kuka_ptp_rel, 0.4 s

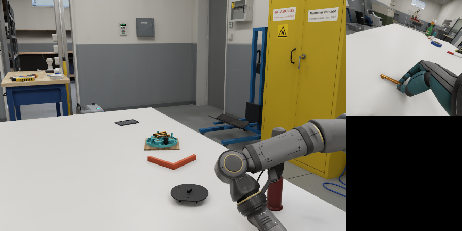R joints 3 47 -9 59 44 97 -81, 508 54 12, -43 9 -90, 22 97 -1, 0, tips 13 32 103, 14 46 105, 6 38 53. Torso joints 310. Base. Camera 939 478 448, -37 -90 -23, -92 39 -1

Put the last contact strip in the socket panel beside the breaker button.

PTP_REL {A1 0.10, A2 -0.65, A3 0.03, A4 -0.70, A5 -0.01, A6 1.03, A7 0.85}
